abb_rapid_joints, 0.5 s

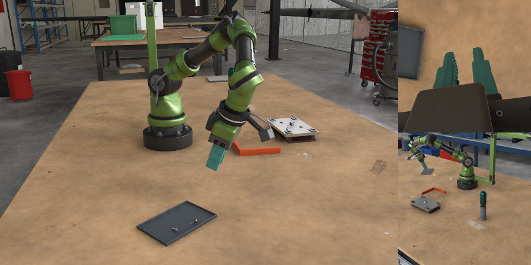R joints 39 55 -59 83 -2 103 77, 85 -410 855, -24 31 -92, 51 85 15, 22. Camera -70 -1216 1199, 14 94 -32, 99 -15 -2
MoveAbsJ [39.0,54.8,-59.3,82.5,-1.7,102.8,77.1], vmax, fine, tool0;
g_MoveTo 22.0;

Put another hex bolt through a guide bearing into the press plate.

MoveAbsJ [54.5,64.6,-58.5,64.8,1.4,99.1,76.3], vmax, fine, tool0;
